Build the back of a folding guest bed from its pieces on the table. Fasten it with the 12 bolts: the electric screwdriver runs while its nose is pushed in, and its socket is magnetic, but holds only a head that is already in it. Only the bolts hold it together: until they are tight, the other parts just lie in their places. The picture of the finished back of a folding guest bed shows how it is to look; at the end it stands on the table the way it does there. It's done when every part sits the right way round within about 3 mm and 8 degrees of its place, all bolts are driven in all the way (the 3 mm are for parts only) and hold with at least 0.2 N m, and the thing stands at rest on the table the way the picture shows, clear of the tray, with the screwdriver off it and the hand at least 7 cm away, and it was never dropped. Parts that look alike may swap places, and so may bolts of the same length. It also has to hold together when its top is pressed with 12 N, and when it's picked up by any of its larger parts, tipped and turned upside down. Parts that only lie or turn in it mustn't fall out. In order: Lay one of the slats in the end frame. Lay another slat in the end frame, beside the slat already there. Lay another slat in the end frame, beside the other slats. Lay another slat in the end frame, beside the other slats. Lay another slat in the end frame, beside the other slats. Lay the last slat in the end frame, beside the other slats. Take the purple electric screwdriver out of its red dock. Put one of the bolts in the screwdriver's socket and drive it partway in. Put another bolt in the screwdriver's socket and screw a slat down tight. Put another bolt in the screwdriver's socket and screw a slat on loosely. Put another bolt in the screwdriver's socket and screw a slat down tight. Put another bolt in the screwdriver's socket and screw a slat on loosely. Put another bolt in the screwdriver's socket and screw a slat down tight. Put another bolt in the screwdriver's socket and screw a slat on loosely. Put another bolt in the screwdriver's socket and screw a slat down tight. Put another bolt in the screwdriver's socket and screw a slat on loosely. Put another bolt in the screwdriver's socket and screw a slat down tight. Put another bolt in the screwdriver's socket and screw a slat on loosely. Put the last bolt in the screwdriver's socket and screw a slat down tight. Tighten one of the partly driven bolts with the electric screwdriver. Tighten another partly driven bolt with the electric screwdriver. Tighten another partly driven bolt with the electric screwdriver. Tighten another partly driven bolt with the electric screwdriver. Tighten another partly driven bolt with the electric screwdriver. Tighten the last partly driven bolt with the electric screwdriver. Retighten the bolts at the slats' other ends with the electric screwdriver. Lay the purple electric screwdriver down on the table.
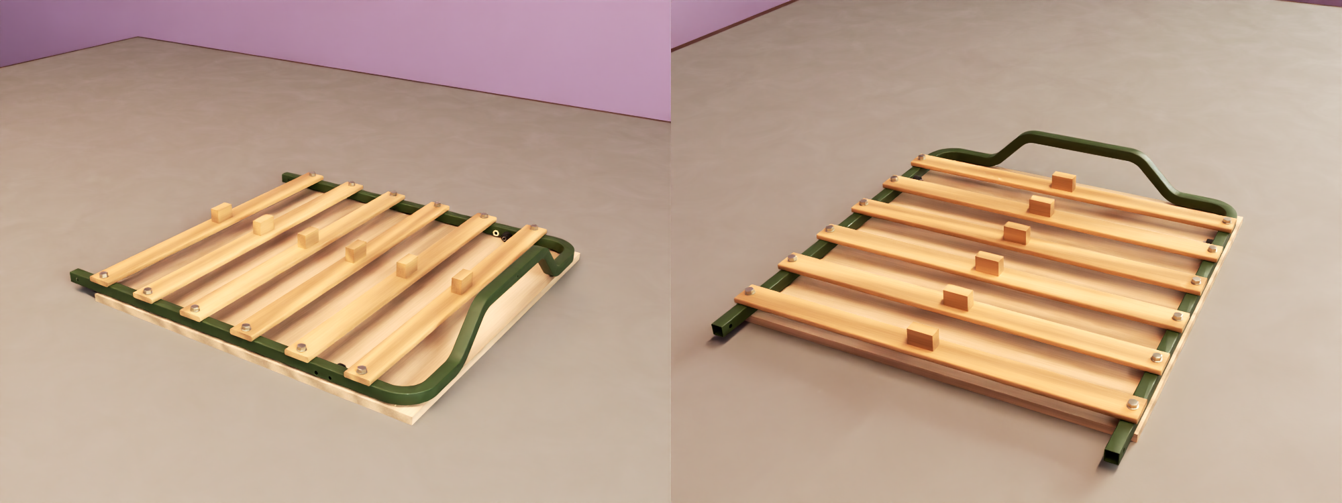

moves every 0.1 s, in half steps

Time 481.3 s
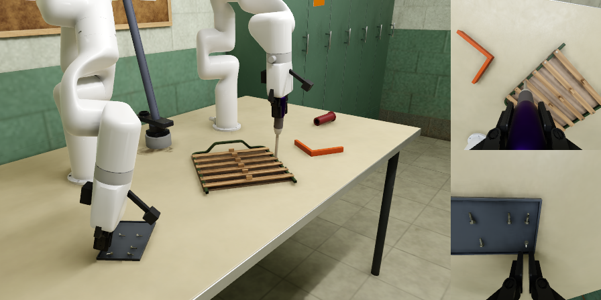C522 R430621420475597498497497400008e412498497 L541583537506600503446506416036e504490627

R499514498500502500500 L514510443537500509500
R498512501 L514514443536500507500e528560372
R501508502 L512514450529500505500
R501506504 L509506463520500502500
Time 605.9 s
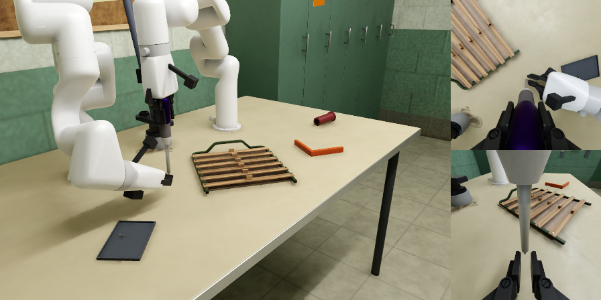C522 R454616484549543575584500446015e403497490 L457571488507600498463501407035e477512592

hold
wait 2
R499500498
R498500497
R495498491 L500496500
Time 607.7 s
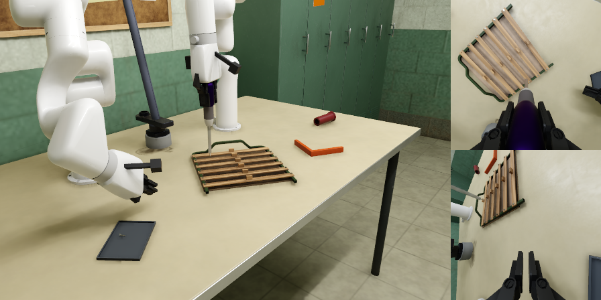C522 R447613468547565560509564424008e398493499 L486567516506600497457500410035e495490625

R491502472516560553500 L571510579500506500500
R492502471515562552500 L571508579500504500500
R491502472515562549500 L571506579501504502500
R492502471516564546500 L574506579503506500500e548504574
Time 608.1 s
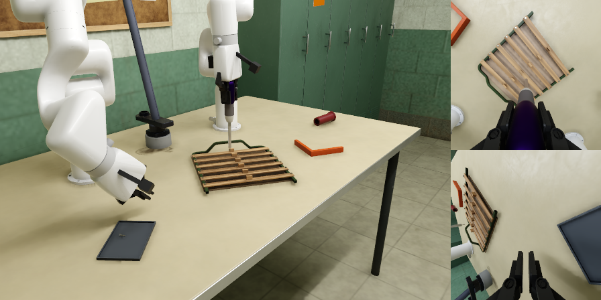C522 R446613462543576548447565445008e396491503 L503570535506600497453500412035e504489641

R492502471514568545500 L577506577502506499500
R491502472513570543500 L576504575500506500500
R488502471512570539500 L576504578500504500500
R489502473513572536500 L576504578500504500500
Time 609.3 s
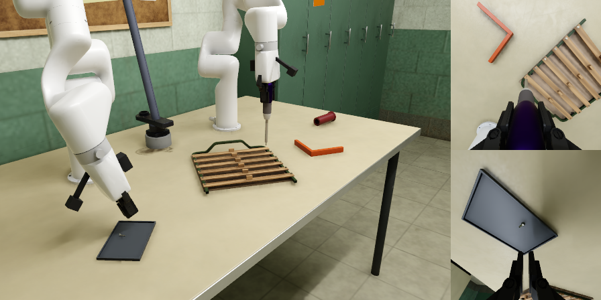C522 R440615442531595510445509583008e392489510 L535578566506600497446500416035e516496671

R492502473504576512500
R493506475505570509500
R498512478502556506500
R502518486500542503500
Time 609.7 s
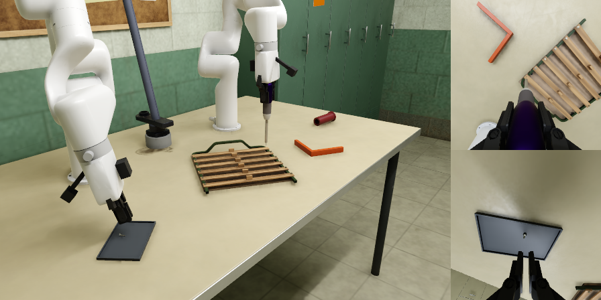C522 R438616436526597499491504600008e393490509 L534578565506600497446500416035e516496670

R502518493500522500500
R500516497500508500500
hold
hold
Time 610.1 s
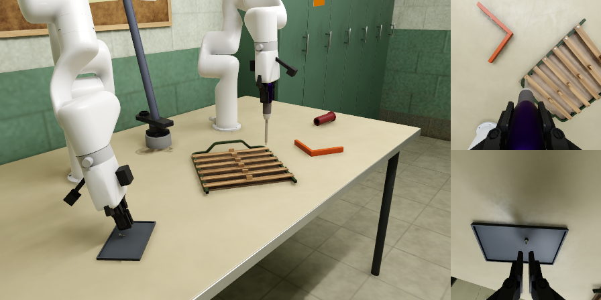C522 R439619435526597496501503600008e395490507 L534578565506600497446500416035e516496670

hold
hold
hold
hold
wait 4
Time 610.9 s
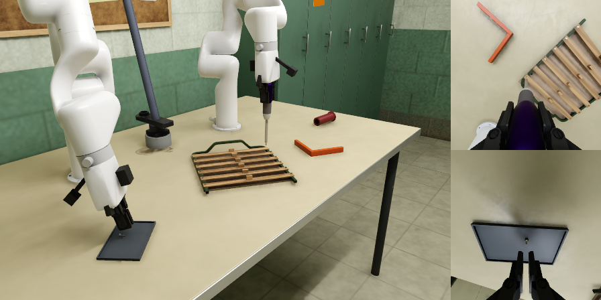C522 R439619435526597496501504600008e395490507 L534578565506600497446500416035e516496670

hold
hold
hold
hold
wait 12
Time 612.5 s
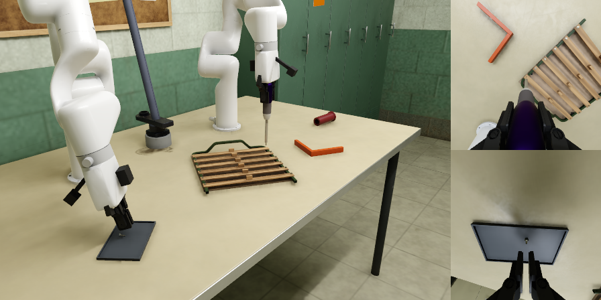C522 R439619435526597496501504600008e395490507 L534578565506600497446500416035e516496670

hold
hold
hold
hold
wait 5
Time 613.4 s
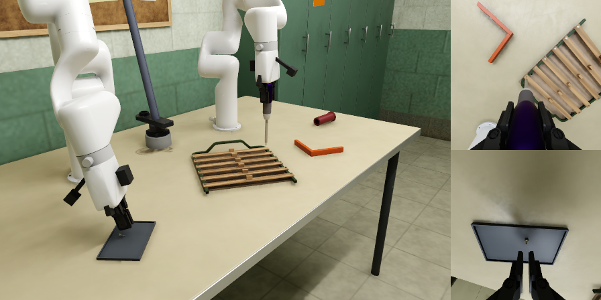C522 R439619435526597496501504600008e395490507 L534578565506600497446500416035e516496670

hold
hold
hold
hold
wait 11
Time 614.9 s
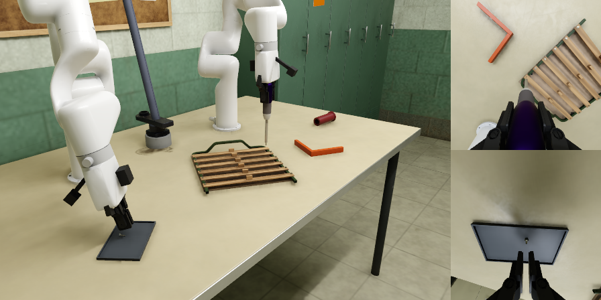C522 R439619435526597496501504600008e395490507 L534578565506600497446500416035e516496670

hold
hold
hold
hold
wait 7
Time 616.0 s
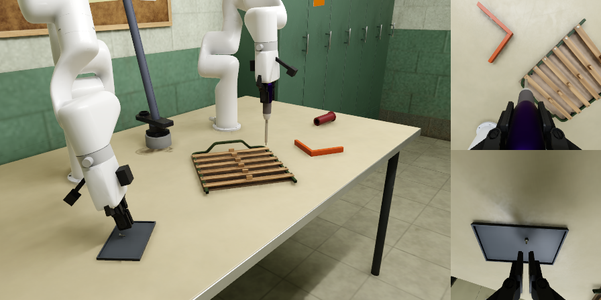C522 R439619435526597496501504600008e395490507 L534578565506600497446500416035e516496670

hold
hold
hold
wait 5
L502500499
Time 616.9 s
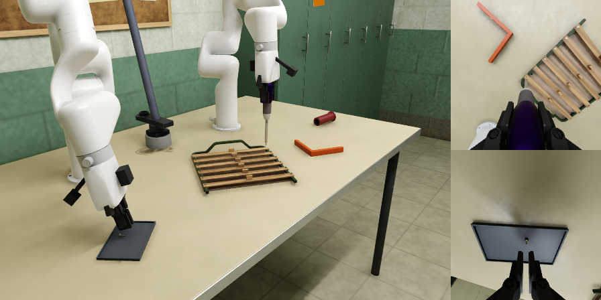C522 R439619435526597496501504600008e395490507 L534578565506600497446500416035e516496670

L503504498
L506506498
L506508498
L503506498
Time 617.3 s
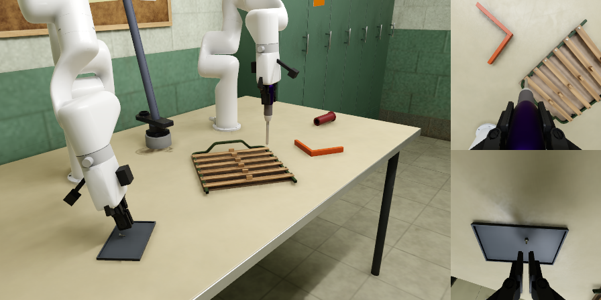C522 R439619435526597496501504600008e395490507 L536580565506600497446500416035e516496669

L502504499
L500502500
hold
hold
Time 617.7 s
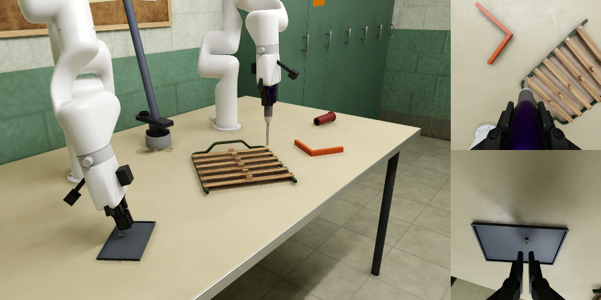C522 R439619435526597496501504600008e395490507 L536581565506600497446500416035e515495669

L500500500
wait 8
L498500501
L497502500
L497504500
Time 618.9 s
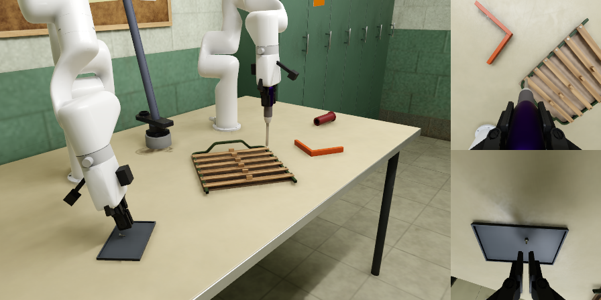C522 R439619435526597496501504600008e395490507 L535581565506600497446500416035e515495669

L500502497
hold
L502500499
L501500502
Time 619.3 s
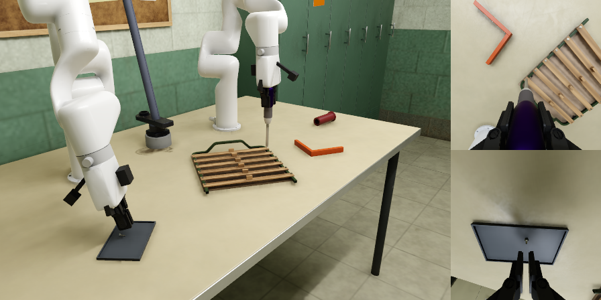C522 R439619435526597496501504600008e395490507 L535582565506600497446500416035e515495668

L500500503
hold
L497500500
L497500500
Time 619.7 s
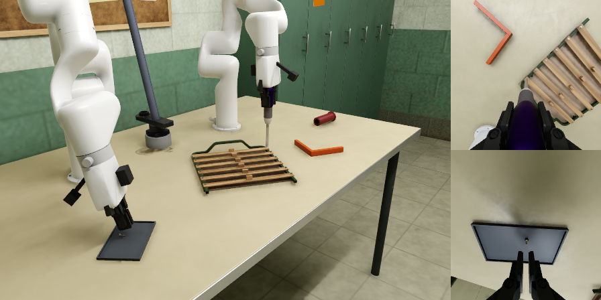C522 R439619435526597496501504600008e395490507 L535582565506600497446500416035e515495669

hold
L499498498
L500498497
L503500498
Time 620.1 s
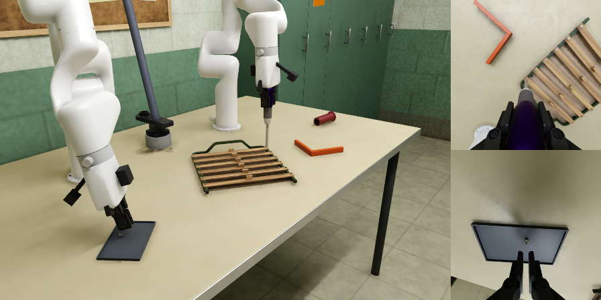C522 R439619435526597496501504600008e395490507 L535582565506600497446501416035e515495668

hold
L501498502
hold
hold
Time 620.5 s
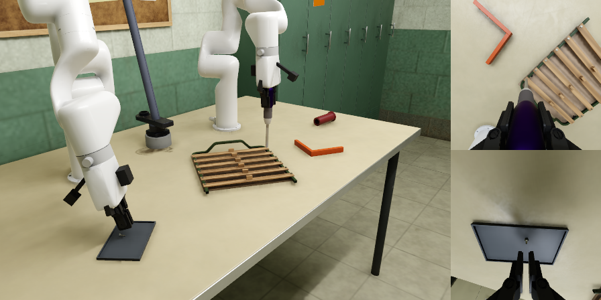C522 R439619435526597496501504600008e395490507 L535582565506600497446500416035e515495668

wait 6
L500500500
L500504500
L500508500
L501510502499500498500
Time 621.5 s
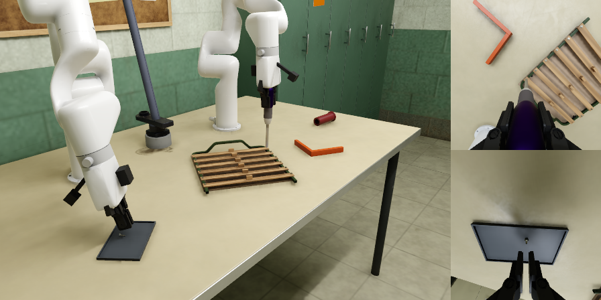C522 R439619435526597496501504600008e395490507 L535582565505600497446500416035e515495668

L501510502
L500508503
hold
L497508502
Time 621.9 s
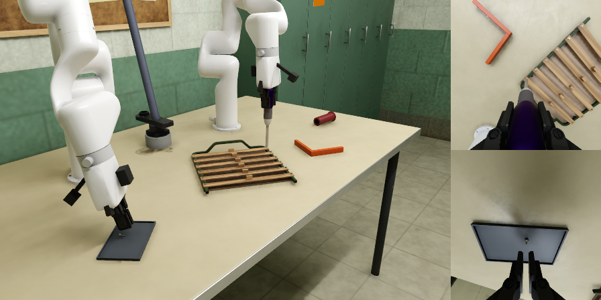C522 R439619435526597496501504600008e395490507 L535583565505600497446500416035e515495668

L497508500
hold
L500508500
L501508502
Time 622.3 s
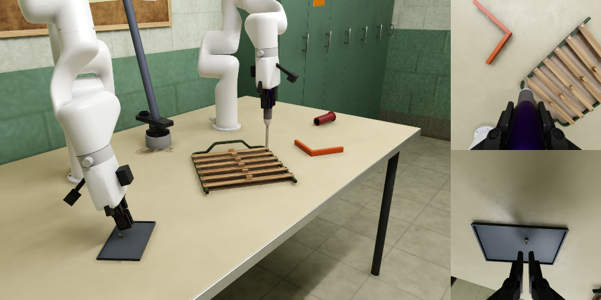C522 R439619435526597496501504600008e395490507 L535583565506600497446501416035e515495667

hold
hold
hold
hold
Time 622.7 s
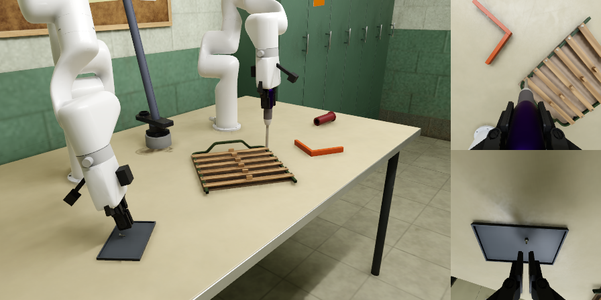C522 R439619435526597496501504600008e395490507 L535583565506600497446501416035e515495667

hold
hold
hold
hold
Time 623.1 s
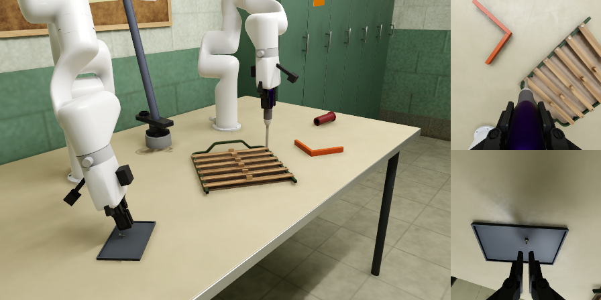C522 R439619435526597496501504600008e395490507 L535583565506600497446501416035e515495667

hold
L501502502
L498498501e508504507
L500498500
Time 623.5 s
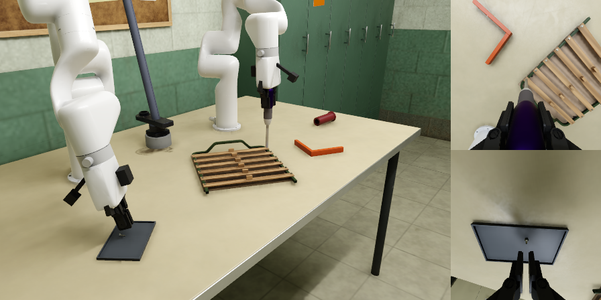C522 R439619435526597496501504600008e395490507 L535583565506600497446500416035e515495668

hold
hold
hold
hold
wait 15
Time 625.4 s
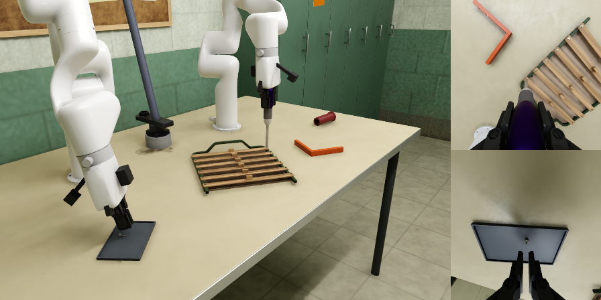C522 R439619435526597496501504600008e395490507 L535583565506600497446501416035e516495668

R500502500 L501500494503500500500
R500506500500502500500 L503500488506500501500
R501512502 L504502476515502503500
R501516502500502500500 L509504463524500504500
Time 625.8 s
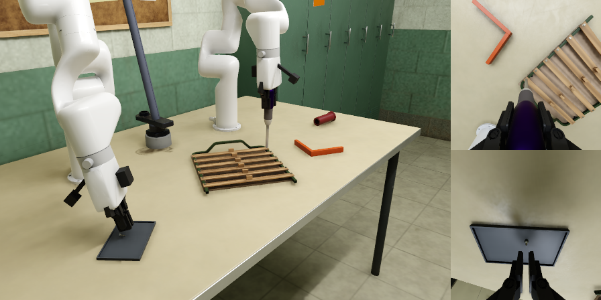C522 R438620435526597496502504600008e396491506 L536583563505600501446503416035e515493661

R501518502 L510508451533500507500
R502518499500502500500 L513510445537500509500
R500514497 L513514445536500507500
R500512500 L512516447534500504500
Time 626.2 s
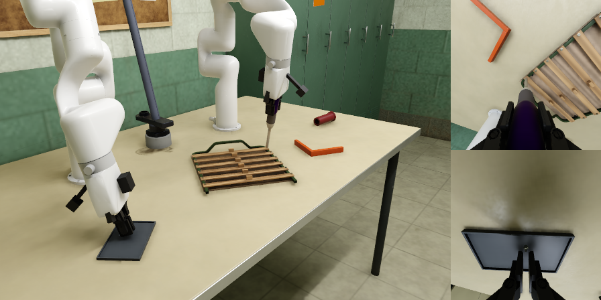C522 R439624435526597496503504600008e398492504 L538585552497596529445523420035e501490625

R500508500 L509510460524502502500
R502504499500500500492 L506502472517502502500
L503492485507500499500
L498488494
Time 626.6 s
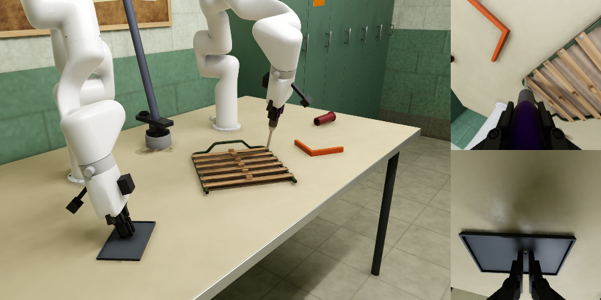C522 R439625435526597496503503600008e399492503 L539586545496591542444533424035e494497607

L493484498
R500502500 L494484499501500502500
L496490498
hold
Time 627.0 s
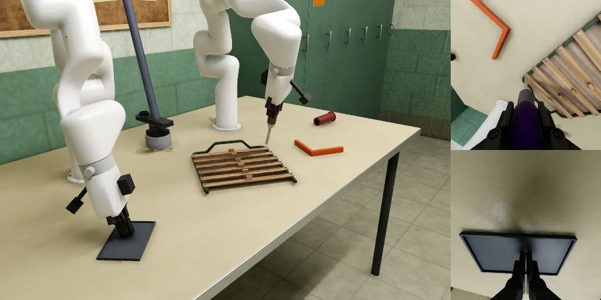C522 R439625435526597496503504600002e399492503 L538584545496590543444533424035e495497608

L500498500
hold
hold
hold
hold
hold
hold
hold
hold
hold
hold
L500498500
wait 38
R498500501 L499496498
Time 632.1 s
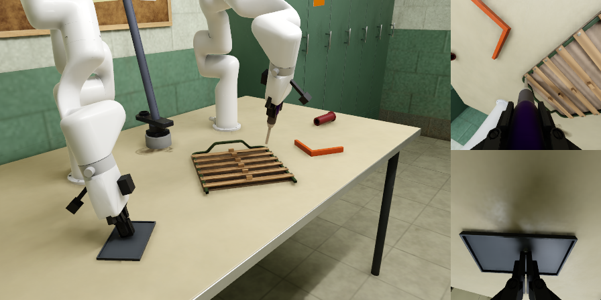C522 R439625435526597496503504600002e399492503 L538583545495590543444533424035e495497608

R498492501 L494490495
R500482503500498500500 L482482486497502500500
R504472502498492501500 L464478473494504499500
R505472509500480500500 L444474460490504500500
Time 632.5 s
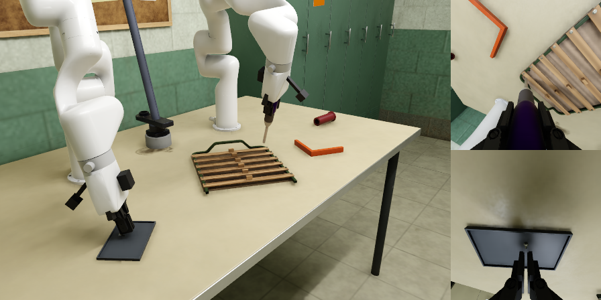C522 R439622435526597496502504600004e397491506 L535581543496591542444532424035e494496609

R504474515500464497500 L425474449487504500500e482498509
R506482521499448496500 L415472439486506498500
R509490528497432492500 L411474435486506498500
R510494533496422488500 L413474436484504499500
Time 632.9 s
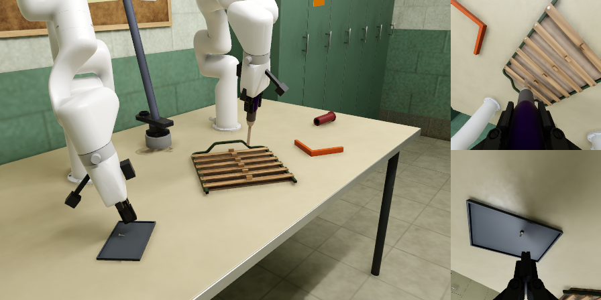C522 R441618440528596504465506593000e394490509 L517575530498595532441525423035e490496610

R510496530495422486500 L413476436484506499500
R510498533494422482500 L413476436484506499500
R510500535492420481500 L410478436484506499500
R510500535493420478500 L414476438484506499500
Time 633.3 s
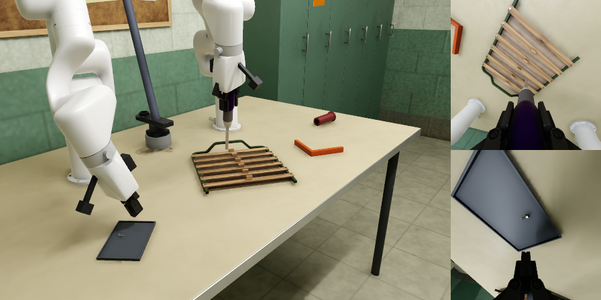C522 R443617447533593516426515565000e393490508 L500571519499597522438517423035e486498608

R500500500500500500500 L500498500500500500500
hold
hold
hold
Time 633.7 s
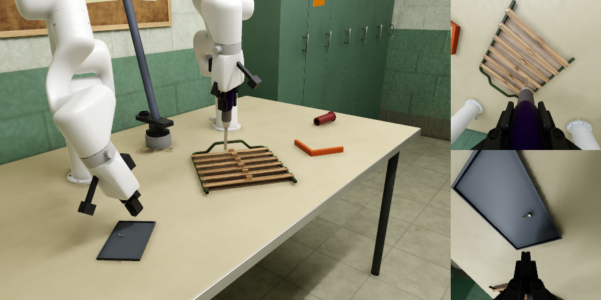C522 R443617448533593517421517559000e393490508 L498570517499598520438515423035e487497608

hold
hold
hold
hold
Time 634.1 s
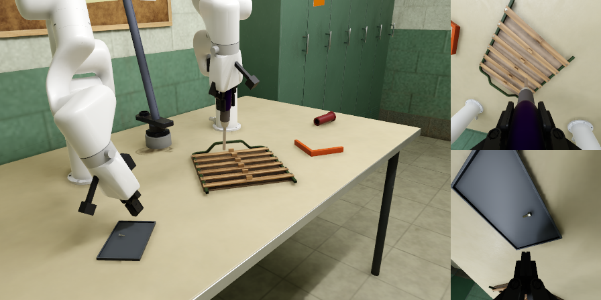C522 R443617448533593517421517559000e393490508 L498571517499598521438516423035e487498608

hold
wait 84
R499500498500502500514
R499500496502512503509
R495502491503526508500
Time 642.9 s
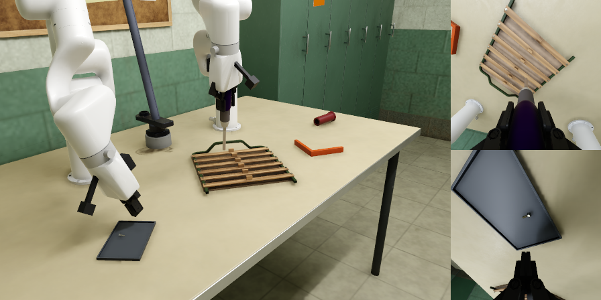C522 R443617447533593517423516562000e393490508 L498571517500598521438516423035e487498608

R494504482503542510500
R490506475504558512500
R490506467505572514500
R489506466505578514500
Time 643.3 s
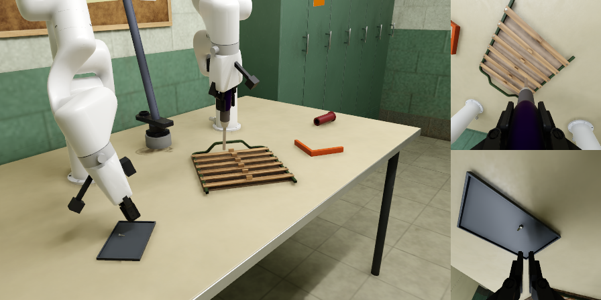C522 R441618442530595508453508588008e394490508 L498571517500598521438516423035e487498608

R493506468503574510500
R494506472503564508500
R494504482502544503500
R496500488500528503500
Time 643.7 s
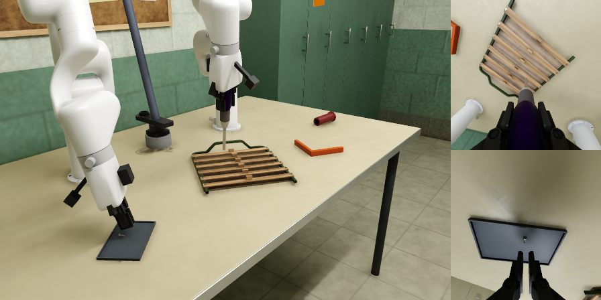C522 R439619436526597498496504600008e395490507 L498571517500598521438516423035e487498608

hold
hold
R500500500500500500500
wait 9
R498502501
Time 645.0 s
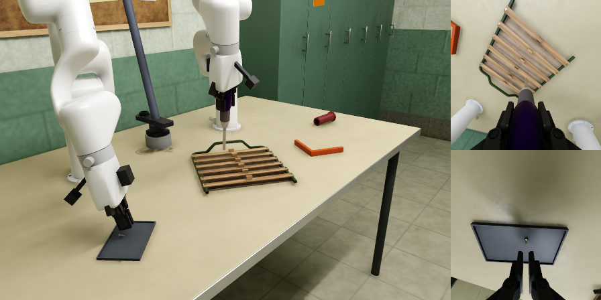C522 R439619435525597496502504600008e395490507 L498571517500598521438516423035e487498608

R497504500
R497510500
R499514498500502500500
R500518500
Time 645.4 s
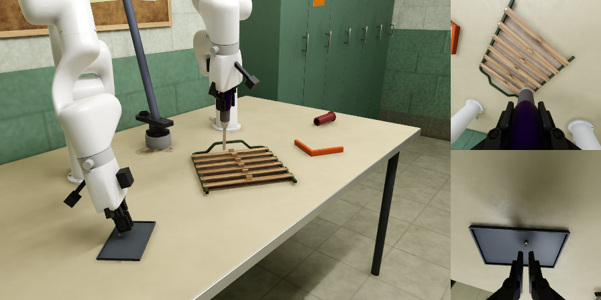C522 R438621435525597496502504600008e396491506 L498571517500598521438516423035e487498608

R500516500
R500514500
R500510500
R500508500
